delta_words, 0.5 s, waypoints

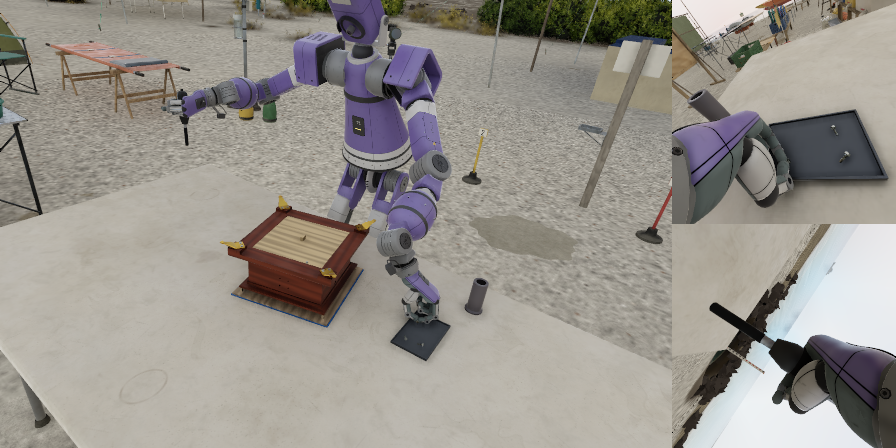R -540 426 1460, -99 10 -2, 3 8 -100, 0, tips 12 51 118, 20 32 117, 7 41 72, -10 39 69. L 268 764 871, -10 98 -16, -98 -7 20, 0, tips 18 -40 106, 19 -53 108, 6 -44 69, -10 -41 61. Base. Camera 763, 4 49 87, 100 -7 0

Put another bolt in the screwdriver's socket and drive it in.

R right 4 near 6 ccw 1 tipright 1t517519489i502492495m500500497r500501495 L left 1 up 9 tipleft 1t500498500i500503499m500500500r500499499
